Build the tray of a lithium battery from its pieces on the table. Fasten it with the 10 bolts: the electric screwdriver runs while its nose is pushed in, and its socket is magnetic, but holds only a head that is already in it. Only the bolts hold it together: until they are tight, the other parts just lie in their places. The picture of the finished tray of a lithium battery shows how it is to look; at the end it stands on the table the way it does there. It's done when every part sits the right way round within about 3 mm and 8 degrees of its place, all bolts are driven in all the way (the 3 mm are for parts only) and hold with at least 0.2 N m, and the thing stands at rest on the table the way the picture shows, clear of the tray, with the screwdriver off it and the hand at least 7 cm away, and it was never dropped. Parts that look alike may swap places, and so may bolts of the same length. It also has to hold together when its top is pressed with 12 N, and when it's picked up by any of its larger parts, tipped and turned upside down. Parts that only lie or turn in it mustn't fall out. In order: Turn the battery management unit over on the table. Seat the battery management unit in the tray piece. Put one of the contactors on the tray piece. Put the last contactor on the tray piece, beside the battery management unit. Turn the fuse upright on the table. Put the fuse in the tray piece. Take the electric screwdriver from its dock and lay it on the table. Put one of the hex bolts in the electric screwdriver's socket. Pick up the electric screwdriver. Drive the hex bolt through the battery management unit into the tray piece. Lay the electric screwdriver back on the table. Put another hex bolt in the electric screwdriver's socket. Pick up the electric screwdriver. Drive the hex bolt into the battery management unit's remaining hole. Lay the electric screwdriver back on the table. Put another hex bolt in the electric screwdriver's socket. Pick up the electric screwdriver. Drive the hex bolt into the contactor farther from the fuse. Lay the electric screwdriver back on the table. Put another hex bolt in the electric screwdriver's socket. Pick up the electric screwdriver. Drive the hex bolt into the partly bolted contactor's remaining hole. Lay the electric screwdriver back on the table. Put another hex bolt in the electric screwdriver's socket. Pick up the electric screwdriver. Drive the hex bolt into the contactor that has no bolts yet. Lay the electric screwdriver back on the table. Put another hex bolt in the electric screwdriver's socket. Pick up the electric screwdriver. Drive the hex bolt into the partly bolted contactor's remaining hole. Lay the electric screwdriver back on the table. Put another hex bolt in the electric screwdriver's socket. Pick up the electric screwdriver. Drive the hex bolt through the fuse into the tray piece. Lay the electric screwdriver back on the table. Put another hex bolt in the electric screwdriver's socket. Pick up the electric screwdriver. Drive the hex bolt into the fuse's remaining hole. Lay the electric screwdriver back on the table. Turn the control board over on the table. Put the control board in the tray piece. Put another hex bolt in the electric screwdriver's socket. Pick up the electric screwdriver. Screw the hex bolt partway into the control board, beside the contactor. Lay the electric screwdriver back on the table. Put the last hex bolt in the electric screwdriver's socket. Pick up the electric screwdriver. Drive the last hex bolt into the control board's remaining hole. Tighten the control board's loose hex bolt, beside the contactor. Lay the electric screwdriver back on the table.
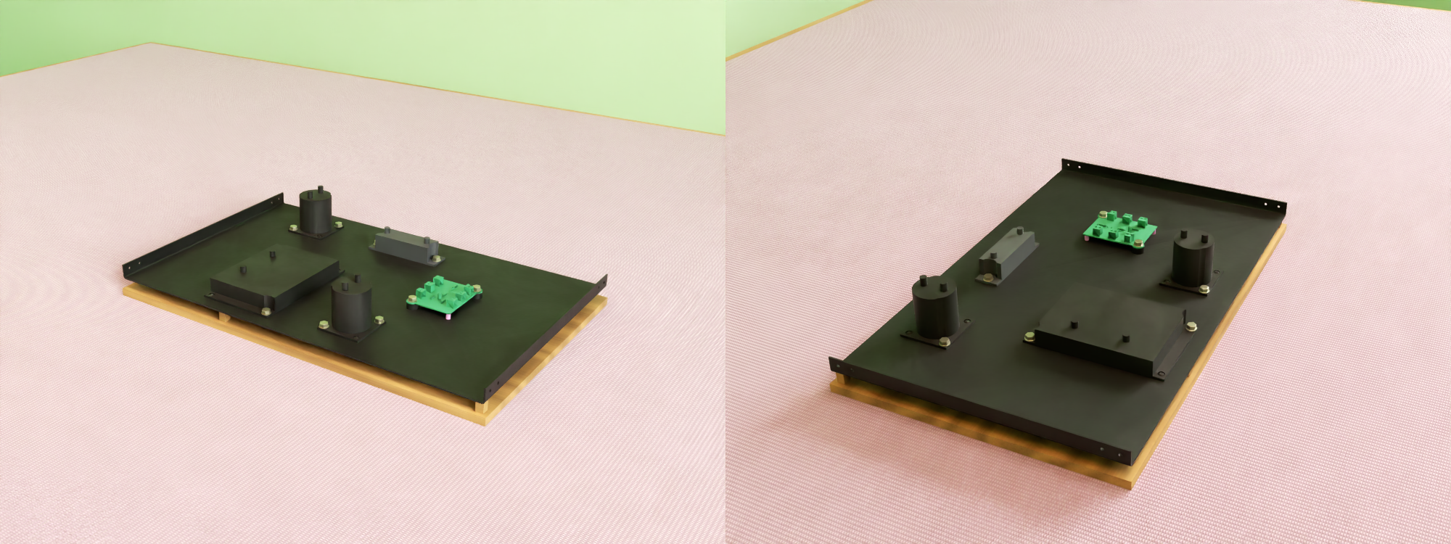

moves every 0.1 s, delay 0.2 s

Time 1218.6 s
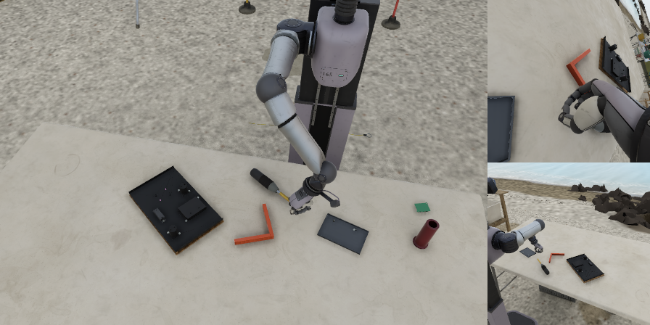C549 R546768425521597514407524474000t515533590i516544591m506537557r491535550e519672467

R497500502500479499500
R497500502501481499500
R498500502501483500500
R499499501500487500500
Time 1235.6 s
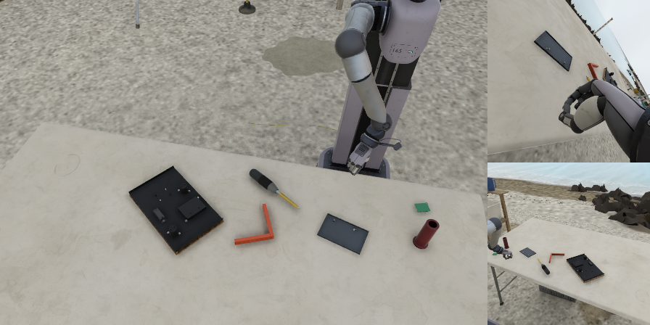C549 R594765464499600501425500434000t515534590i516543591m506537557r491535550e577659504

R441498500e469497521
R440497499
R441497498
R442497498
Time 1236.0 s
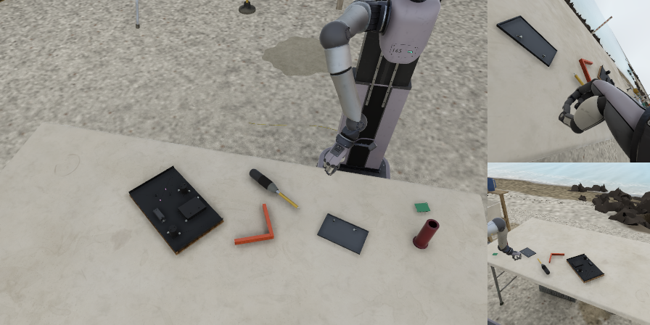C549 R573764464499600501425500434000t515534590i516543591m506537557r491535550e566657511

R443497498
R441497498
R440498499500499500500
R439498499
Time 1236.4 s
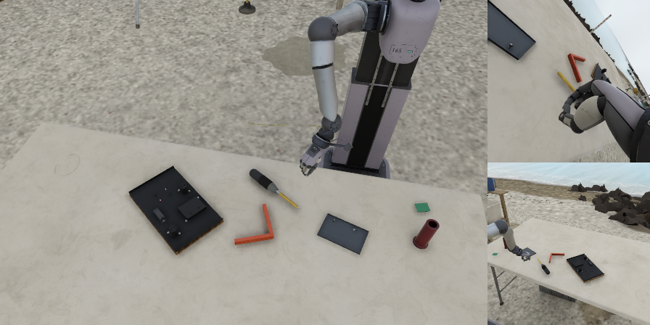C549 R552764463499600501425500434000t515534590i516543591m506537557r491535550e560657517

R440498499
R440499499
R451499498
R470498498
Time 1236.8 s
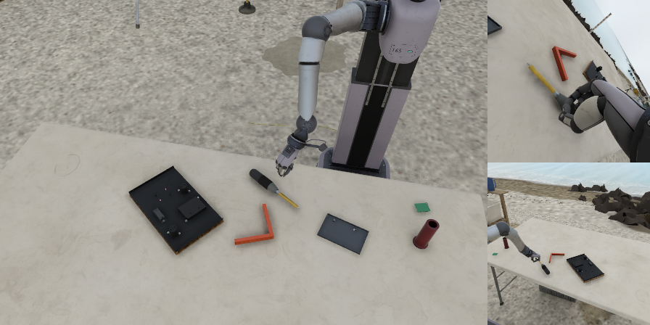C549 R531764462500600501426500433000t515534590i516543591m506537557r491535550e557659519

hold
hold
R501499501
hold
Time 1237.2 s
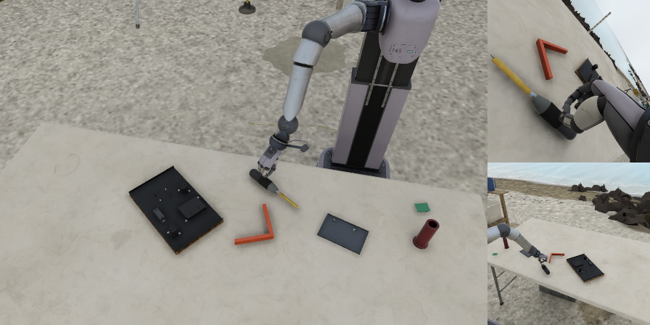C549 R520763462499600501426500433000t515534590i516543591m506537557r491535550e558661518

hold
Ri500500501
Rt500496505i499506507m499501504r500499502
Rt498483513i497521514m499502522r500496514
Rt499468515i499535514m498526544r499512542
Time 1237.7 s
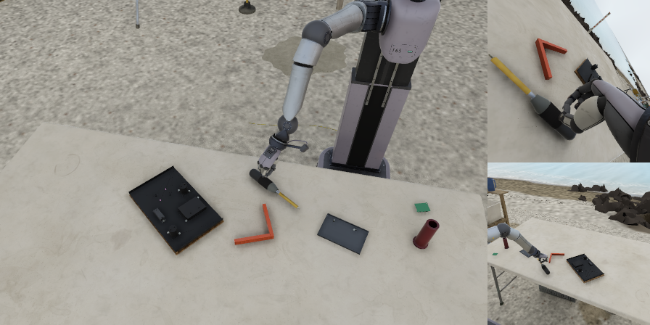C549 R520764462499600501426500433000t515534590i516543591m506537557r491535551e558661518

Rt499462508i500537506m498546542r498540549
Rt500474502i503524500m498545525r498554536
Rt499484498i504510498m500528506r499542513
Ri503505499m500514500r500520500
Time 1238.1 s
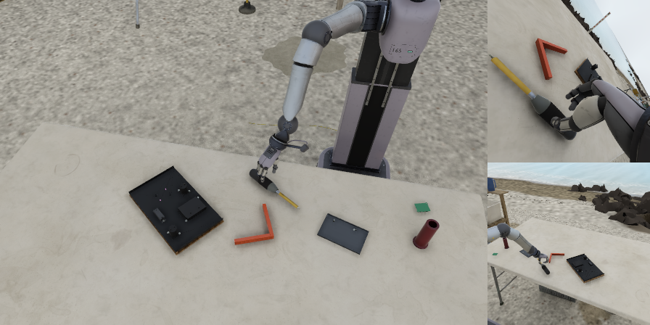C549 R520764462499600501426500433060t513501605i514581606m503566604r490554599e558661518

Rt499495499m501509500r500511498
hold
R501497500
R501486501
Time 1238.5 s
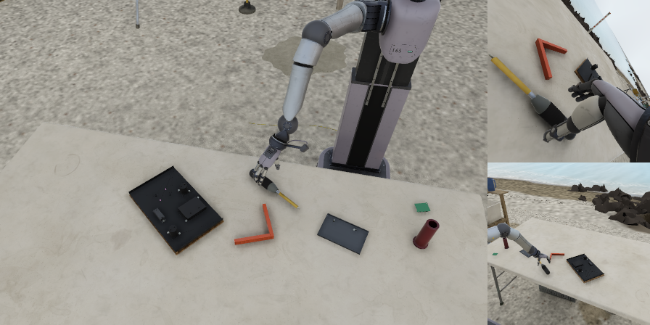C549 R520764462499600501426500433081t512490603i518589604m503588605r489587603e558661518

R501473501e501478505
R501473501
hold
hold
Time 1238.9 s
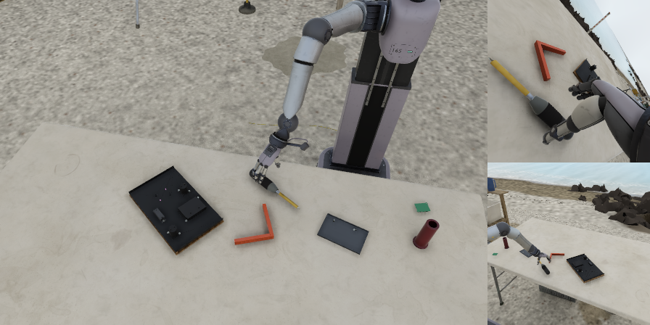C549 R520758462499600500426500433081t512489603i518589604m504590605r489590602e558656519

R501498500
hold
hold
hold
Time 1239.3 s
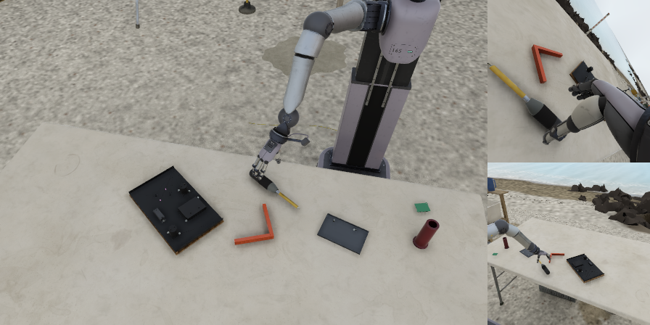C549 R520756462499600501426500433081t512489603i518589604m504590605r489590602e558654519

hold
R503501500
R508506499500499499500e494506504
R514512499500498498500e489512509
R518515498500497497500e484517513
R519515498500497497500e481521517
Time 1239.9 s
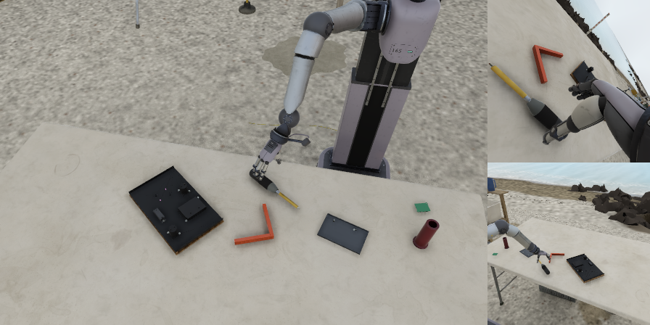C549 R522757461500600501426500433081t512489603i518589604m504590605r489590602e557656520

R516510497e479523522
R510505498499499499500e478524526
R502498499e479523529
R493490501499501501500e480521530
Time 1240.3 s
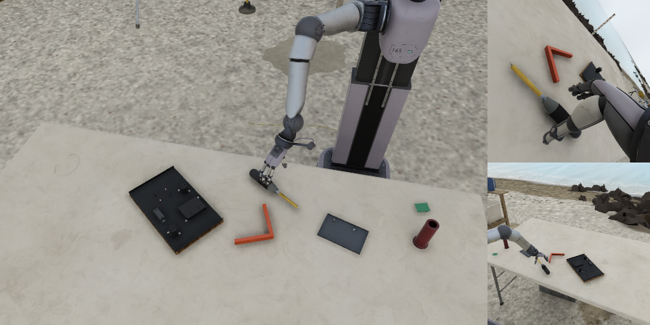C549 R528762461503600501428503430081t512489603i518589604m504590605r489590602e550664527

R486486504499502502500e483518530
R481483506500503503500e486514528
R481484507500503503500e489511523
R485486506
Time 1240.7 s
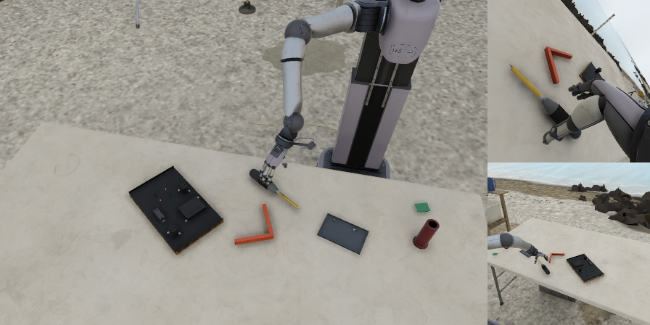C549 R525760461502600500427502431081t512489603i518589604m504590605r489590602e544670537

R491492504
hold
hold
hold
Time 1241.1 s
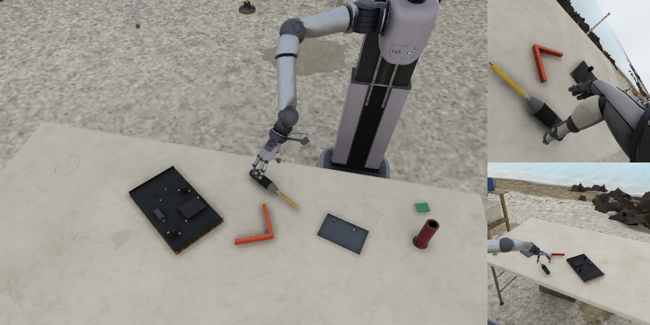C549 R520756463500600501426500433081t512489603i518589604m504590605r489590602e542671541

R501499501
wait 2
R502504500
R502516500
R503524500
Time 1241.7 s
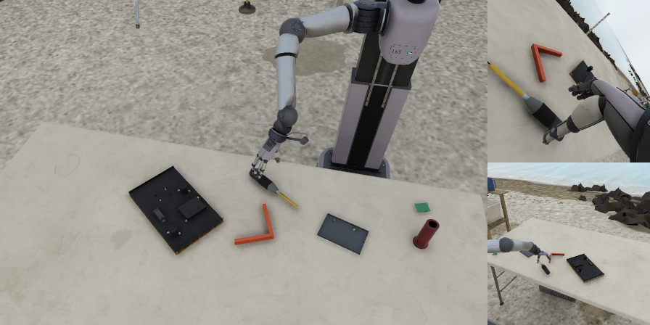C549 R520756463500600500426500433081t512489603i518589604m504590605r489590602e542671541

R502519500
R502509500
hold
hold
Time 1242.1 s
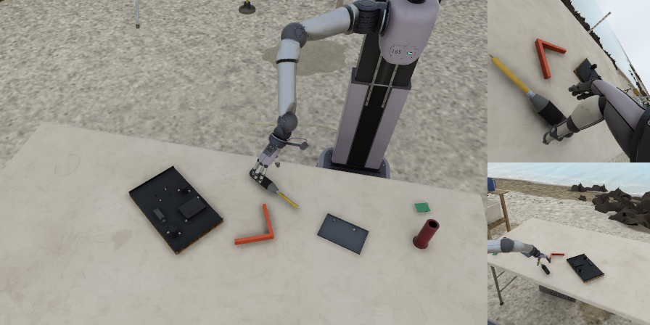C549 R520763463500600501426500433081t512489603i518589604m504590605r489590602e543674538

hold
hold
hold
hold
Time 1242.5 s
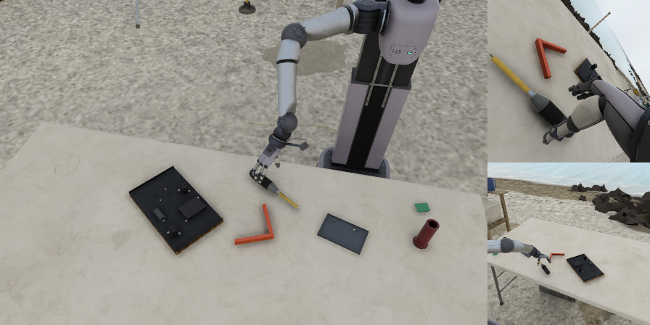C549 R520763463500600500426500433081t512489603i518589604m504590605r489590602e544674538

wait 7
R500506501t500508501i500492501m500491500r500491500
R497517501t500512501i500488501m500488500r500488500
R497526501t500514501i500487501m500488500r500488500
R497529500t500505501i500499500m499500500r500495500
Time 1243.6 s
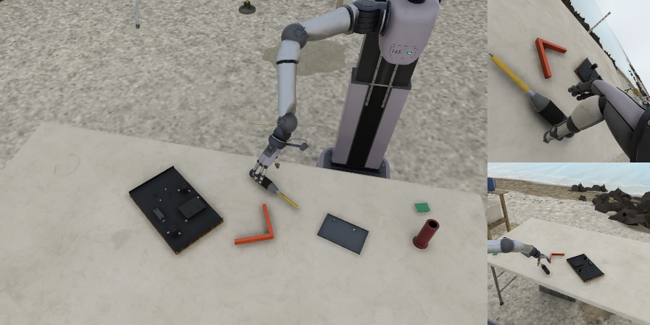C549 R520765463500600501426500433074t512496604i518581606m504583605r489582602e544675537

R499528500t501517500i500492500m500496500r500495500
R500525500500499501500t502531496i499483499m500491499r500497500
R501518500t503541490i499476497m500486498
Rt499490500i500504500m500498500
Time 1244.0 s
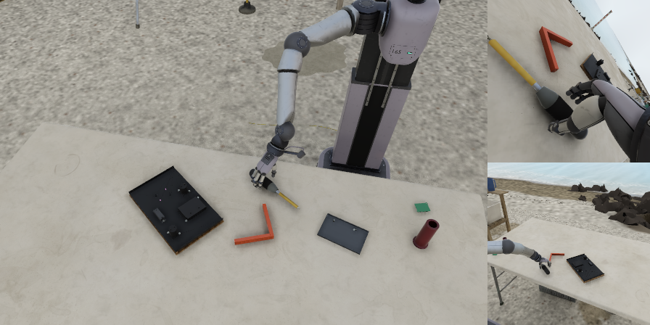C549 R519775463500600501426500433046t513515605i518570606m504576605r489575602e547681532

R500504500t499480501
Rt499493501i501500500m500496501r500495500
Rt500501500i500501500m500495501
Rt501500500i500502500m500495500r500495500
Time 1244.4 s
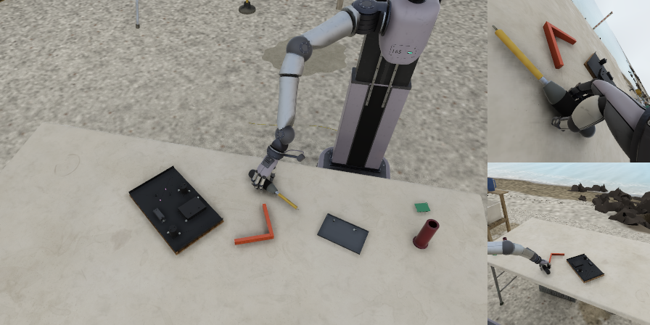C549 R518778463499600501426500432051t512509605i518572606m503572605r489573602e548683531

Rt500497500m500495500r500495500
Rt500496500m500494500r500495500
Ri500502500r500495500
R501499501t500508499i500497500m500498499r500498500
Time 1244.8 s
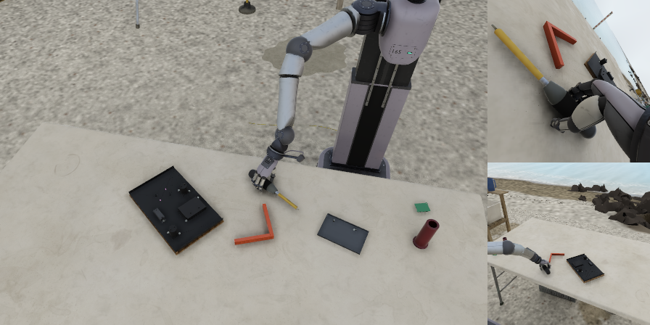C549 R519778463499600501426500432047t513510605i518573606m503565606r489567602e548683531

Rt502524496i500488499m500495498
Rt503536489i500480497m500491496
Rt503533488i500481497m500490497
R501497500t503531486i499481495m500483495r500493499
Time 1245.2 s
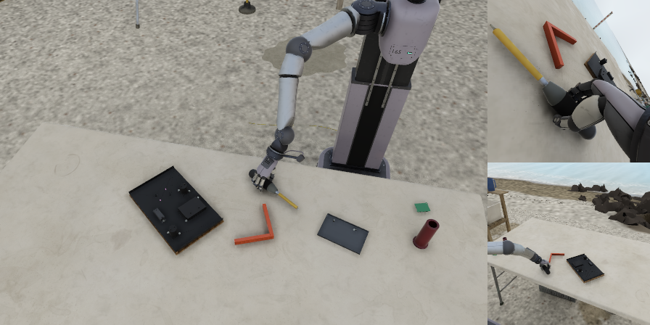C549 R519778463499600501427500432031t513521604i518567605m503563605r489565602e548683531

Rt502529487m501481494
Rt502529487i500480495m501480494r501493499
Rt501531486m501482495r501494499
hold
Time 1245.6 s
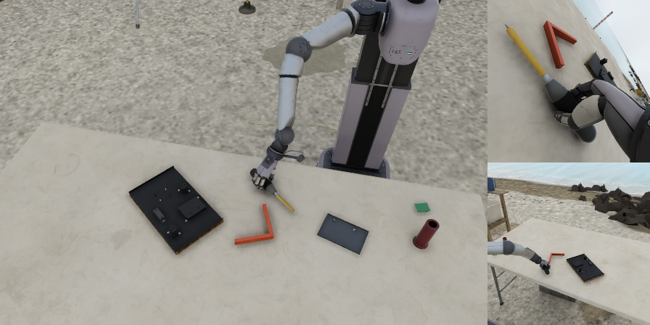C549 R519778463499600501426500432026t515524603i517563605m503561605r489562602e548683531

Rt500532485
Ri499483496
Rr500495499
hold
R501496501t499532485i500482495
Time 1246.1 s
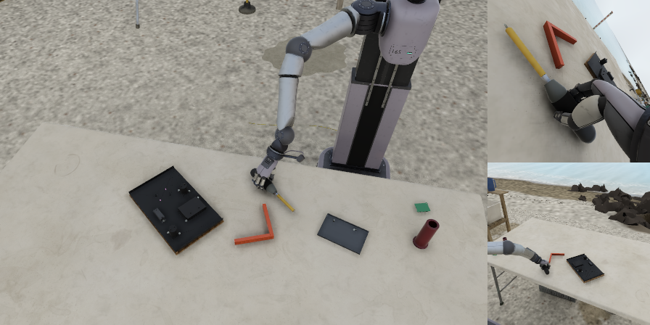C549 R519778463499600501426500432026t515523604i517562605m503561606r490561602e548683531

R500487500
R500476500
R501462499e490480514
R502453500t499532485
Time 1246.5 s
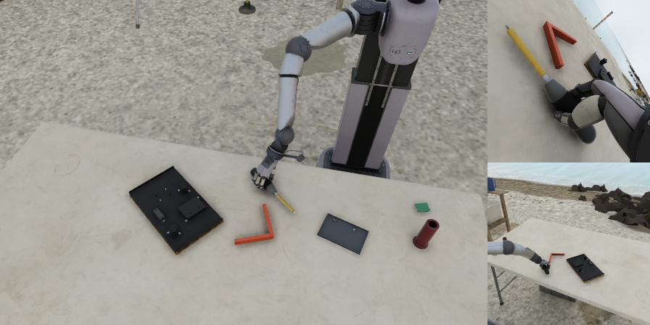C549 R518776463499600501426500432026t515523604i517562605m503561606r489561602e547681532

R502448500502499502500
R502450501505498504500t498532485
R503456500509496509500
R504463499514493513500m501483494
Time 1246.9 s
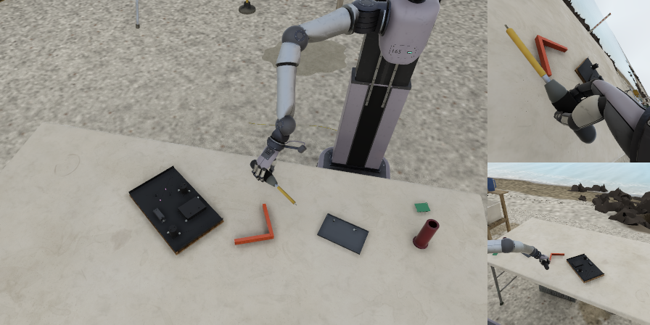C549 R518761462498600502427500432026t515523604i517562605m503560606r489561602e543672538

R505472498519490519500
R506479497523488524500
R507484497524487528500e517492471
R507485498524486530500
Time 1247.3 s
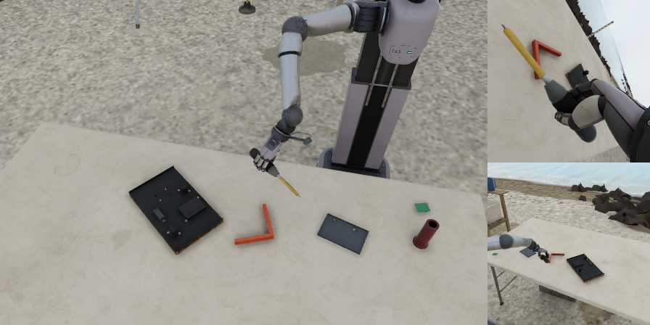C549 R519749462481596518433500426026t514523604i517562605m503561606r489562602e546666534

R506486498522486532500
R506486499521486533500
R506487499520486533500
R506487500519486534500
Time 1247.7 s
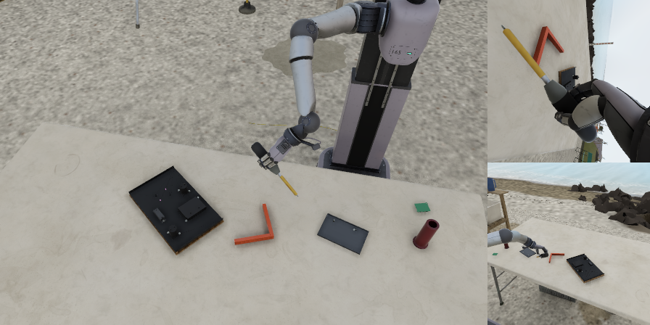C549 R519744462444575536446501416026t514523604i517562605m503561606r489561602e553664524

R506488501517485535500t499532485m501483493
R506489501515485535500e519509479
R505492501513486533500
R504495501511487530500t498532485
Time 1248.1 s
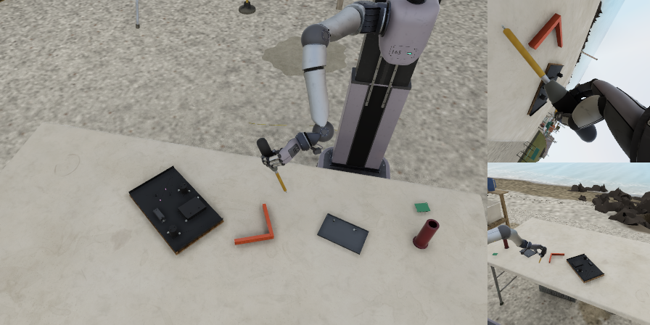C549 R520739462415537537461502408026t514523604i517562605m503560606r489561602e560665515

R503501502509490525500
R502505502506492519500
R502505502503495512500
R502502501
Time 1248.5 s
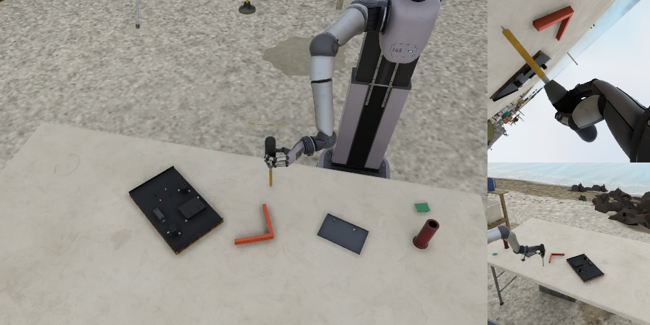C549 R521737461403501526474503403025t513523604i517562605m503560605r489561602e566671510

hold
hold
hold
hold
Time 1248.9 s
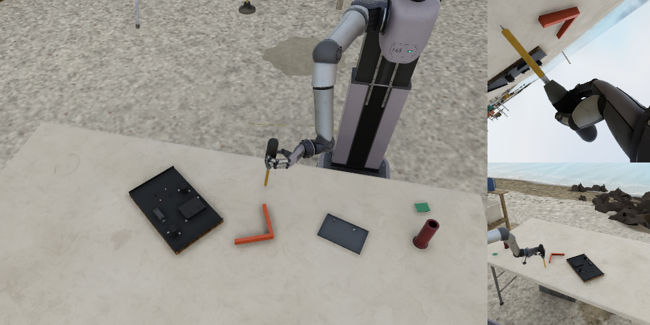C549 R521738461403493523477503403025t513523604i517562605m503560605r489561602e567673509

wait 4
R501498501
Rm502483493
hold
hold
Ri500484496
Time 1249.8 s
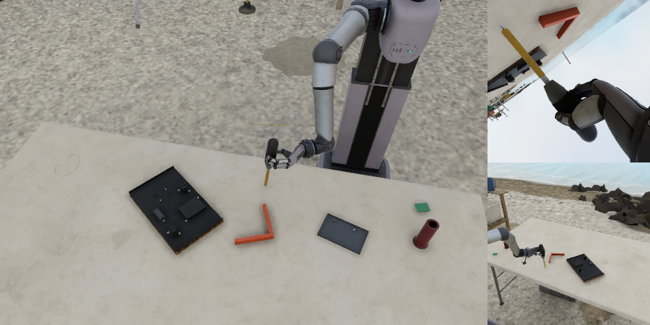C549 R521738461403493523477503403025t513523604i517562605m504560605r489561602e567673509

hold
hold
R500500500501501499500
R499502498502501499500
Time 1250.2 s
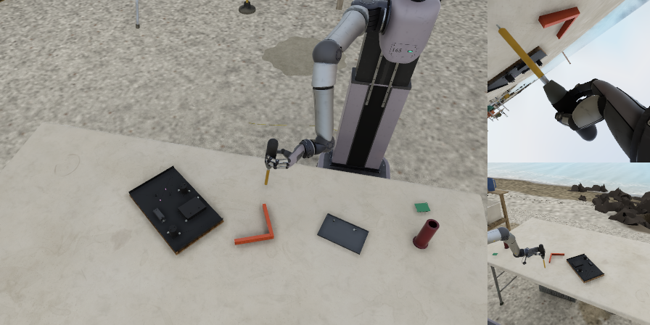C549 R521738461403493523477503403025t513523604i518561605m505560605r489562602e567673509

R499503498503501499500
R500503498
R501503499501500499500
R501504499
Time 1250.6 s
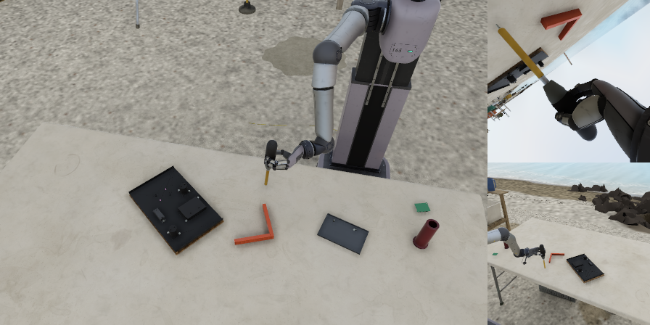C549 R520739460403494524476506403025t513523604i518561605m505560605r489562602e567674509

R501504500
R501505501
R501498501
Rr501494499
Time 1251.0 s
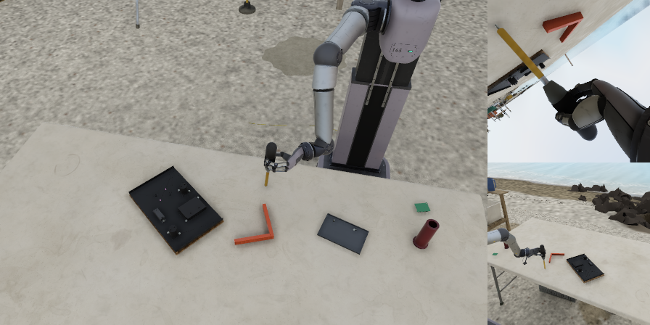C549 R520740460403494524476506403025t512523603i518561605m505560605r489562602e568676509

Rt501531486
hold
hold
hold
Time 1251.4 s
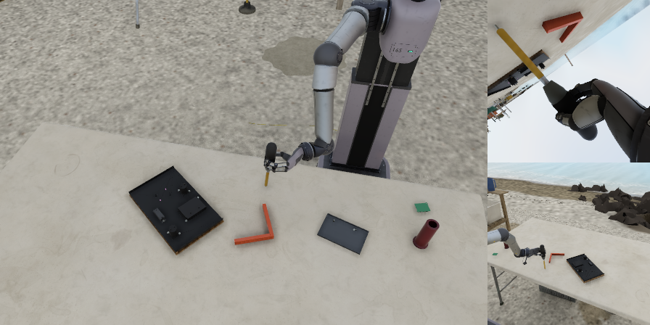C549 R520740460403494523476506403025t512523603i518561605m505561605r490562602e567675509

hold
R501498501
hold
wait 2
Rt501532486
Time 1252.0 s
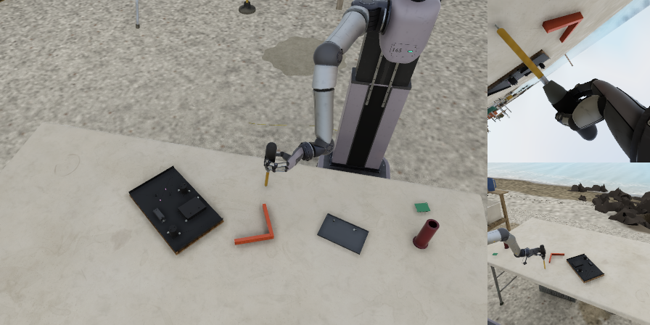C549 R520740460403494523476507403025t512523604i518561605m505560605r490562602e567675509

hold
hold
R501499501t501529487i499486496m499485494r500495499
Rt500514496i500494499m500493498r500498500
Rt500499500i500501500m501500500r500501500
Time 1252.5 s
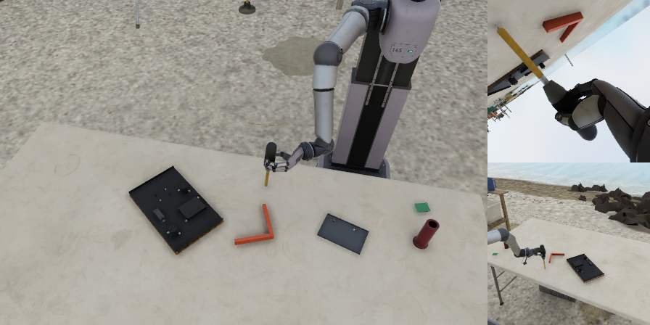C549 R520740460403494524476507403025t513523604i518561605m504560605r490562602e567675509

Rt500499500i500502500m501502500r500502500
Rt500498500i500503500m501503500r500503500
Rt499499500r500503500
hold
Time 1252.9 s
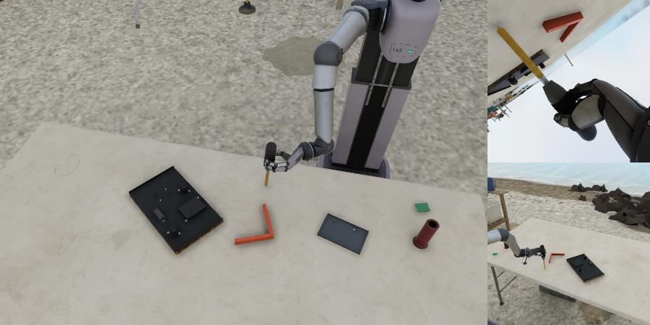C549 R520740460403494524476507403031t513520604i518564605m505563606r490564602e567675509

R496499501499500497500t500496500m499500500r500499500
R488498501497500493500i500498500m499499500r500498500
R482498502495500490500t500497500
R479498502494500489500i500497500
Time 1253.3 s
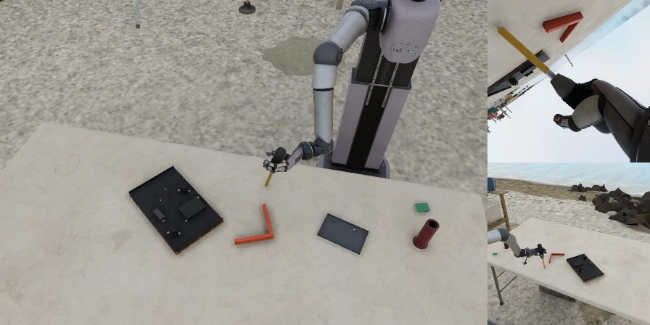C549 R519740460403498524476506403035t513517604i518565605m504564606r490565602e566674510

R484499501495500491500i500499500
Rm499500500
hold
R501499501499500500500t500501501i500499501m499498500r500498500
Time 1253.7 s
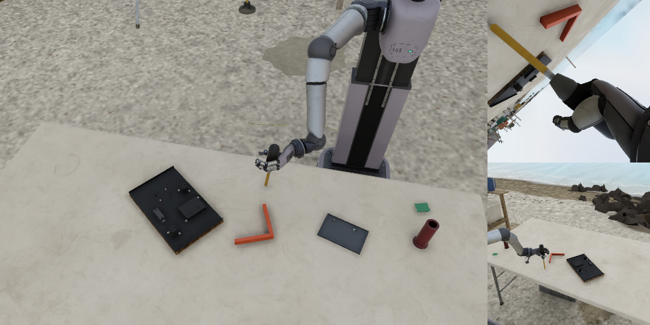C549 R512741460403510523477503403034t513516604i518562605m504563606r490564602e562671513

R501499501t500504501i500496501m500494500r500495500
Ri500495500r500495500
Rt500505500i500493500m500494500r500495500
Rt500506500i500493500m500494500r500495500
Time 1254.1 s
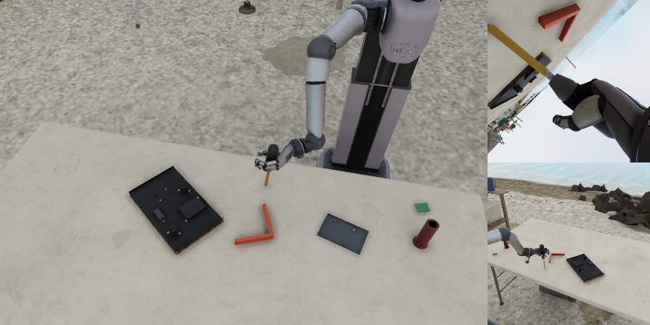C549 R512741460403510523477502403028t513519605i518559606m503559606r490560602e562671513

Ri500494500m500494500r500495500
Rt500505500i500493500m500494500r500495500
Rt500505500i500493500m500494500r500495500
Rt500505500i500493500m500494500r500495500
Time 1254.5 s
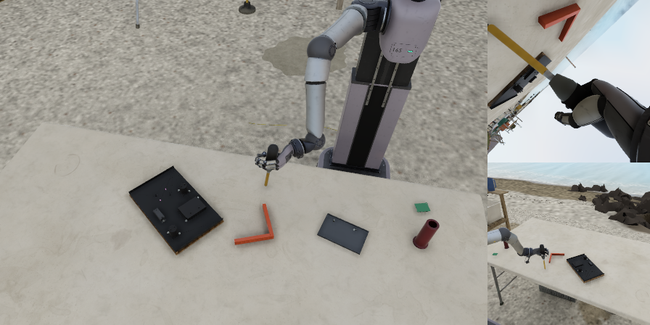C549 R512741460403510523477502403015t513524605i518552606m503552606r490554602e562671513

Rt500501499i500500499m500494499r500495500
Rm500494499r500495500
Rt501511497i499491497m500497499r500491500
Rt502525490i499483494m500495497r500494500
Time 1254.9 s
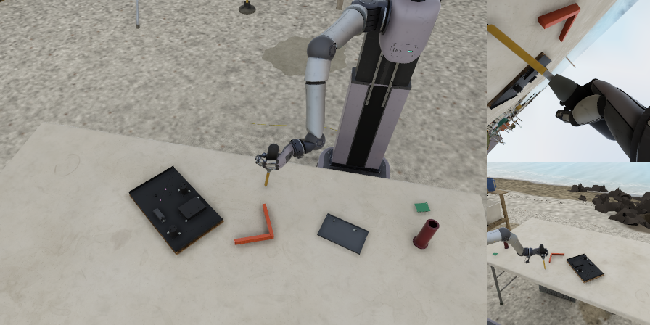C549 R512741460403510523477502403007t513527604i518549605m503544605r490548602e562671513

Rt504535482i498477490m501493495r500494500
Rt504530482i498480489m501493495r501494497
Rt504525486r501493496
Rt504523487i497480489m500496498
